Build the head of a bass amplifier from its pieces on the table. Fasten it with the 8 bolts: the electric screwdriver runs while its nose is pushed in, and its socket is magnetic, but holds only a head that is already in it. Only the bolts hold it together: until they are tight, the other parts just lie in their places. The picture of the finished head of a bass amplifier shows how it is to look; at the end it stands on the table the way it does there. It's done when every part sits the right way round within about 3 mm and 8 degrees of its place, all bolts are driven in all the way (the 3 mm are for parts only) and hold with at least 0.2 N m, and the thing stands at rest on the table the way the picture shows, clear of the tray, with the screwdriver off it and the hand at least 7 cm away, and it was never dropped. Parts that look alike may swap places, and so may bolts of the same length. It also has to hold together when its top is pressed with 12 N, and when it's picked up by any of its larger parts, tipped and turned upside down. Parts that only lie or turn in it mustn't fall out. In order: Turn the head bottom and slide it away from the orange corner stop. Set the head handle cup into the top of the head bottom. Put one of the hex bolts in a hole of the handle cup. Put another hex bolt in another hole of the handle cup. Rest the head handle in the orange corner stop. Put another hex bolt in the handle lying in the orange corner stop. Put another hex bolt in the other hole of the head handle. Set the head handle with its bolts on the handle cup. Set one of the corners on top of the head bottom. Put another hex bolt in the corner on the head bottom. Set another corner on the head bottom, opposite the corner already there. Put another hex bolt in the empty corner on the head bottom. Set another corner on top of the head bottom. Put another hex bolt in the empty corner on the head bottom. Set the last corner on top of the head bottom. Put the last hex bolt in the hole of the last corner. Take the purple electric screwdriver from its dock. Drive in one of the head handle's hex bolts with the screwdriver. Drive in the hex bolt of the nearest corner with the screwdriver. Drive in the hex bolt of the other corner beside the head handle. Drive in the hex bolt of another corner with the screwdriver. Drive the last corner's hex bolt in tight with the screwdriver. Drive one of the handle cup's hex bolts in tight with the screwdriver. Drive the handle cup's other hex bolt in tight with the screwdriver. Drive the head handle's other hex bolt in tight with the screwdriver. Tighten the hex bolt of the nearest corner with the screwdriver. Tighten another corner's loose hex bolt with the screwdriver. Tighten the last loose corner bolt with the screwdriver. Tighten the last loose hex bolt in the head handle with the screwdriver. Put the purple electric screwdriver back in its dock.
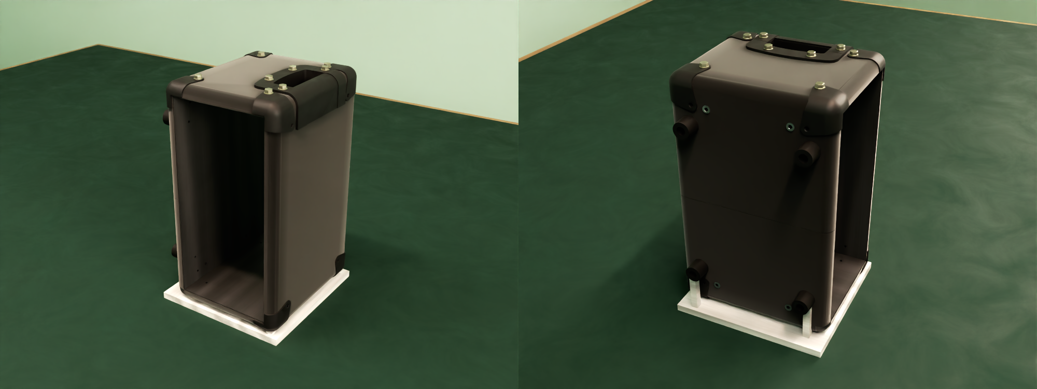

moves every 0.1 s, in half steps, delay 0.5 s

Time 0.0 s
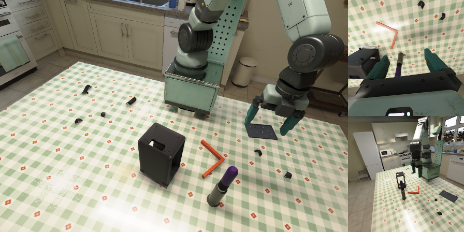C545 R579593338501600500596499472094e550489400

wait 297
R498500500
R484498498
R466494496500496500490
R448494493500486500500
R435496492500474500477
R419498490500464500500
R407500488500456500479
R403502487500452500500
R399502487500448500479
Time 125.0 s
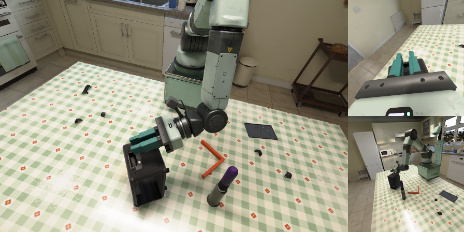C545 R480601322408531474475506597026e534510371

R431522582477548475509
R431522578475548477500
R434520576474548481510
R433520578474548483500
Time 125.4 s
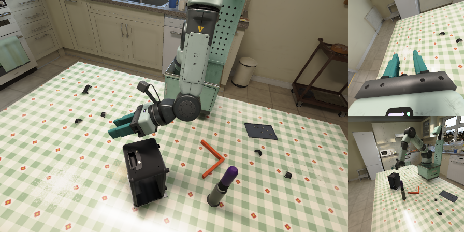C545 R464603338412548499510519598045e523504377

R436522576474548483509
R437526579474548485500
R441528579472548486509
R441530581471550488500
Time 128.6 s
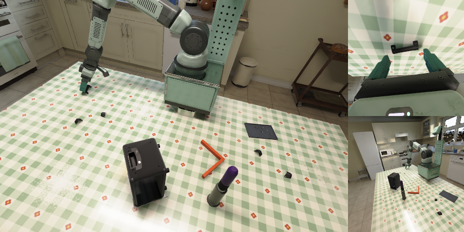C545 R387655458457590497505499400089e449530459

hold
hold
R500502502
R498512502
R492530499
R492538499500498500500
R496526499
R498508500
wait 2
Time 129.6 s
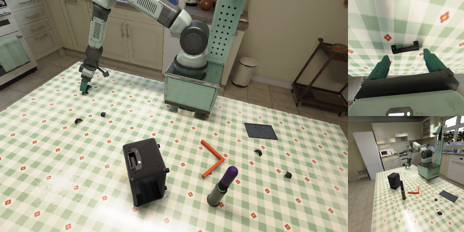C545 R387656459458591497505499400089e449530459

hold
hold
R500500500500500500497
hold
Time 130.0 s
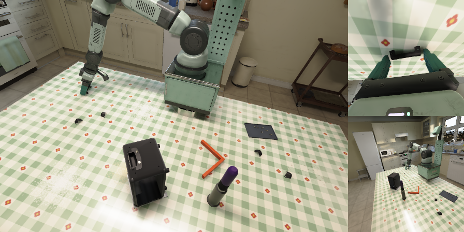C545 R386661458458591497506499400089e447535459

hold
R500500500500500500497
hold
R500500500500500500497
hold
R500500500500500500497
hold
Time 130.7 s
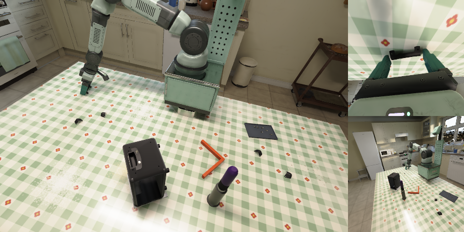C545 R386661458458590497506499400086e447535459

R500500500500500500497
hold
R500500500500500500497
hold
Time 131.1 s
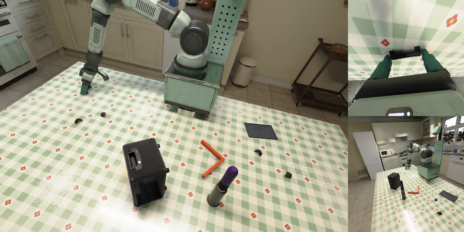C545 R386661458458590497506499400081e447535459

R500500500500500500497
hold
hold
hold
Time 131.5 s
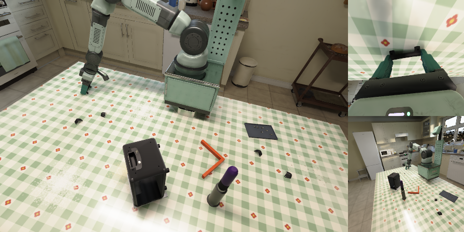C545 R386661458458590497506499400075e447535459

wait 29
R500496498
R507484491
R517468478501496496500
R530460455499488490500
R541458435498480484500
R553462420499472480500
R558468413499468480500
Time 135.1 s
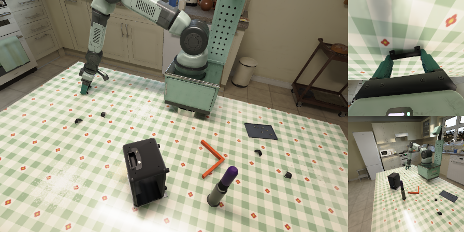C545 R386661458458590497506499400074e447535459

R560472413499468478500
R560472413499468478500
R561474415497470477500
R564474413497470479500
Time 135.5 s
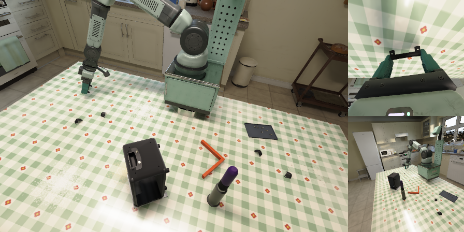C545 R393652447466594493516498401074e451526456

R567476416497470479500
R571478418494470481500
R573480421492472481500
R574482425494474481500
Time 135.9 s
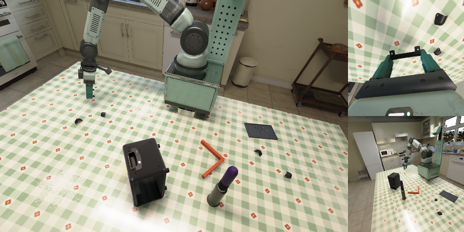C545 R406646429483598486538493408074e454519453

R574482425494474483500
R572484429492476483500
R574482427490478485500
R576482427492482485500
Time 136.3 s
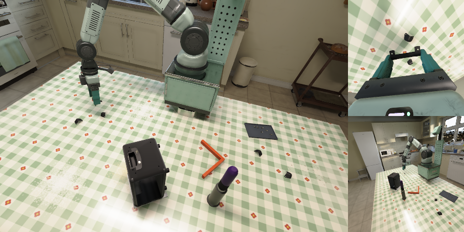C545 R421641411501598481556484419074e456516450

R578484427492484487500
R579484432492486487500e496506483
R583486438491488489500
R587486439491490489500
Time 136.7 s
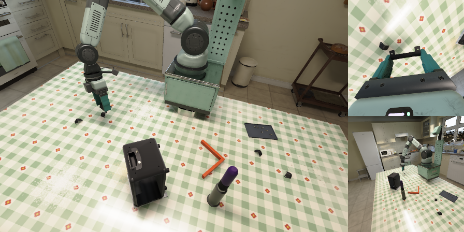C545 R436637395517596478567472431074e456515446

R589490439491494491500
R588492441493496493500
R592494441495498493500
R594496446495500493500
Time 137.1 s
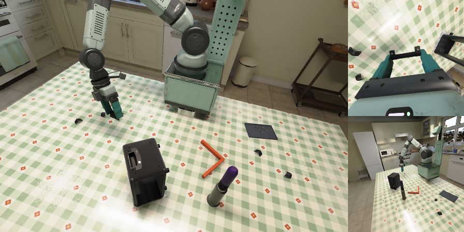C545 R453634380528593475571462441074e456515442

R593500453497502496500
R590500459500504498500
R592500461502504500500
R591502465504506502500
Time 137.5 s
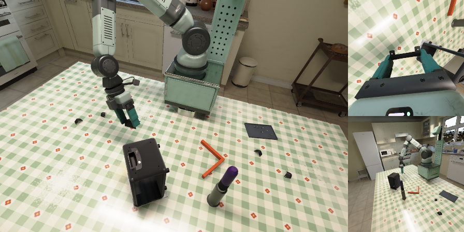C545 R472632367535589471572455447074e457515435

R597506470508508503500
R600506475510508503500
R602508477514508504500
R601510483515508506500
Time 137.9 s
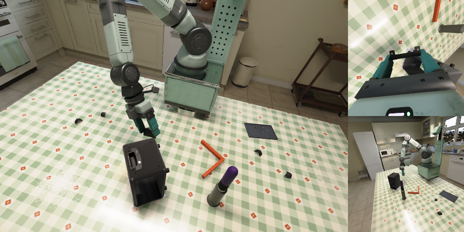C545 R493632357537588470569452446074e460513422

R598516492519508509500
R599522501523506509500
R598528509525506507500
R597536516529504508500
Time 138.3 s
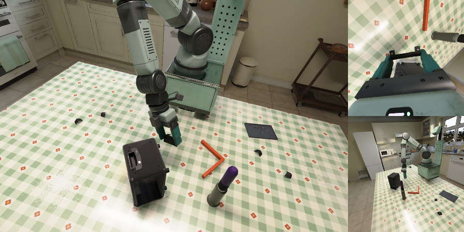C545 R514633351533590473567457439074e473509403

R590550524531504510500
R578558524533502510500
R556560521527500508500
R534554516522500505500
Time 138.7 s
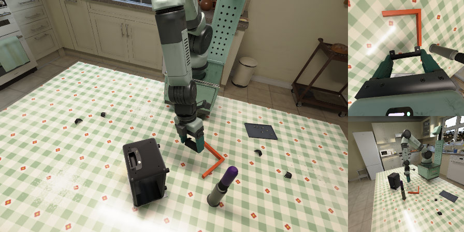C545 R535637349527595486565471430074e498505384

R519544510512500502500
R507528505504500501500
R502516502
hold
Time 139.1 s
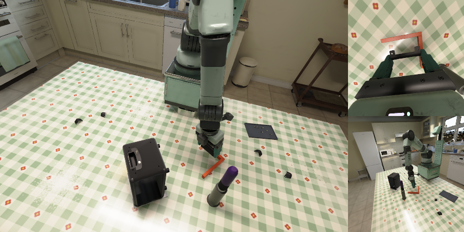C545 R552648354520598508565492424074e525511370

hold
hold
hold
hold
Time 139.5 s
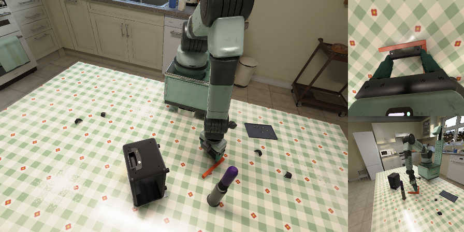C545 R556656356519597515565500424074e532520364

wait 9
R500504500
R500514500
R498520500500500502500
R498514500
hold
R498510500502500502500
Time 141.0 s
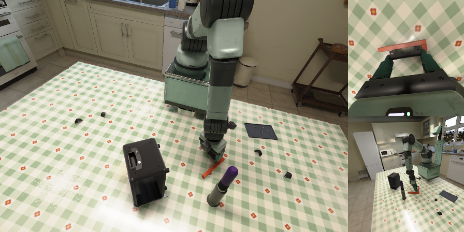C545 R556656356519597515565499424074e532521363

hold
hold
hold
R500512500
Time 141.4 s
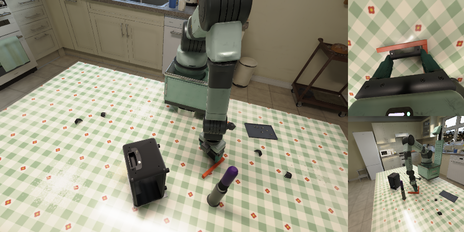C545 R556658356519597514565498424074e531522363

R500514500
R500500500502500500500
R500500500502500502500
hold
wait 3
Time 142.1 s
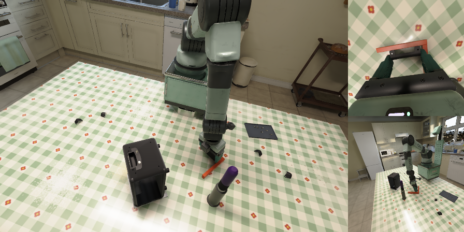C545 R555658356520597513565497424074e531522363

hold
R500500500502500500514
R500500500502500500510
hold
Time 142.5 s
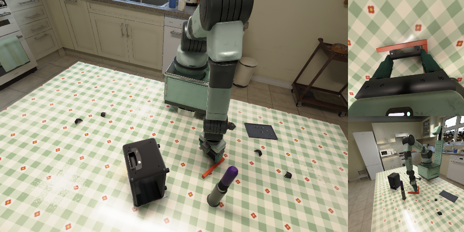C545 R555658356519597513565498424074e532522363

hold
hold
hold
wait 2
R500502502502500502500
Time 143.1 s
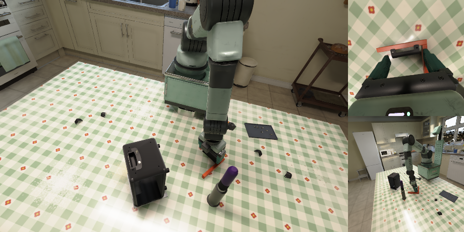C545 R556658356519597514565498424084e532522363

hold
hold
hold
hold
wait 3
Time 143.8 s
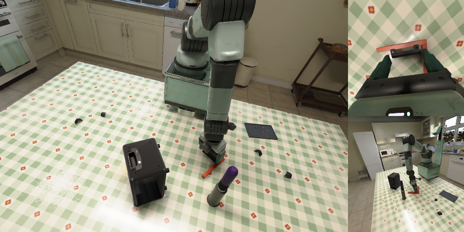C545 R556658356518597514565499424084e533522363

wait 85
R498492500
R496478498
R500462498
R507452505500498500494
R519454512498486498500
R534460520494472497483
R547466524490460497500
R557472527488450496488
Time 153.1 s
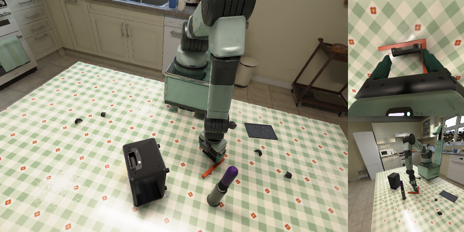C545 R555655356518597515565499424084e533520364

R563480530488444496500
R565486531488440496488
R564492532488438496500
R564496532488438496488
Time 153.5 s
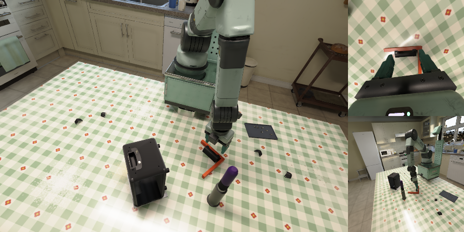C545 R561645359517598514575496434067e536511370

R566500535488438496500
R566502535488438496489
R566504533490440499500
R569506531490438499492
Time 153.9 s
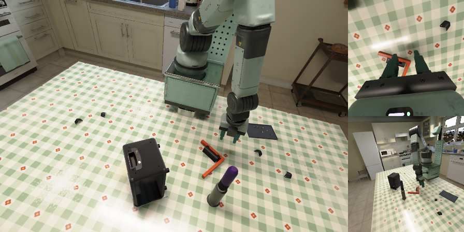C545 R574641365514598512595490471042e545507375

R567506531490438499500
R563502530490438499500
R564502532492436501500
R564506534492438501500
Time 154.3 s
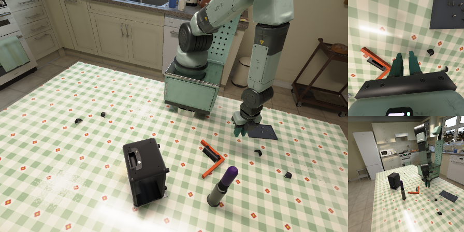C545 R588641373512599509597487518019e557506380

R564510536492438501500
R568512537494438501500
R568514535494438501500
R566516533494438501500
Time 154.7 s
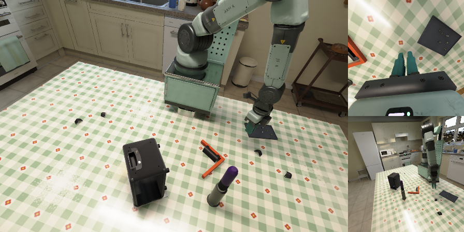C545 R602642379508599507578490561011e570507386

R562520532494438501500
R553524529496446501500
R545528526498452504500
R538532519498460502500
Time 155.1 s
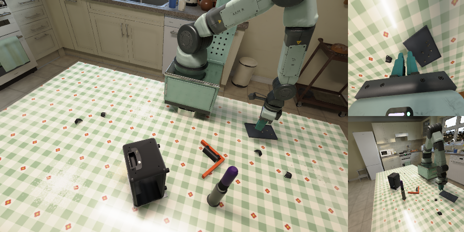C545 R617644387504600504543494590011e582510392

R528534514498472500500
R515530508498488500500
R505522507
R502510502500498500500
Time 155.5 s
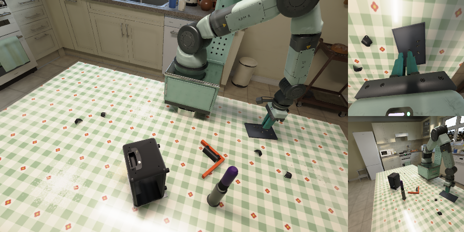C545 R629649394502600502501498600011e591516396

hold
hold
hold
hold
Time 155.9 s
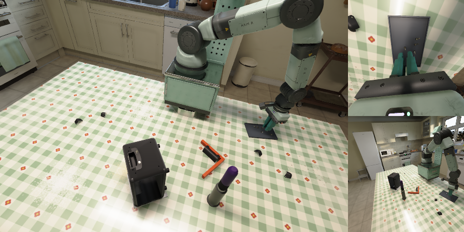C545 R634656397500600501483499599011e597523397

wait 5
R490508499
R471520494
R459526491
R471518494
hold
hold
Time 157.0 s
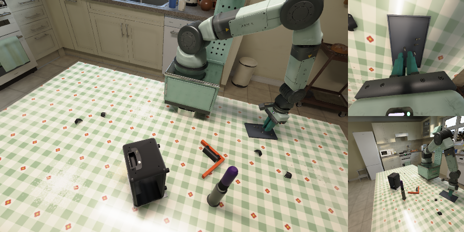C545 R634656397500600501483499598011e598524397

hold
R498500500
hold
R500502500
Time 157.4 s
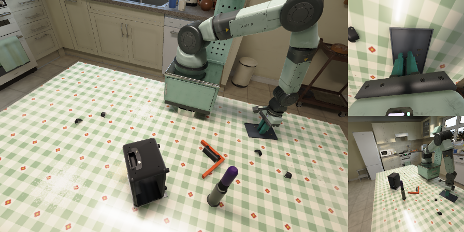C545 R628661395500600501483499598011e599526397

R500504500
R500508500
R498508500
R498506500
R500506500
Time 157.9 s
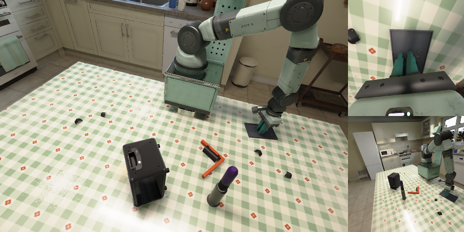C545 R627661395500600501483499598011e599526397

hold
R500504500
R500500500
hold
